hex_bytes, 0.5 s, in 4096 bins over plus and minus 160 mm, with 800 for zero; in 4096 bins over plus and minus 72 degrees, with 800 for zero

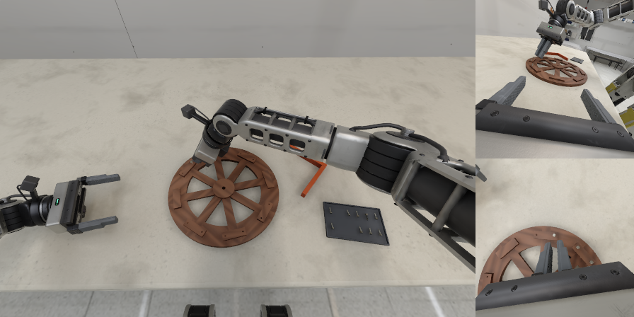R -111 482 370, -47 86 19, 27 -6 96, 11. L -308 481 241, 96 11 27, 27 0 -96, 109. Base. Head 0 53. Camera 546, 0 80 60, 100 0 0

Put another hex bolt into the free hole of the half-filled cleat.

46976C53A71775E566E6380080080080080080002A800800800800800
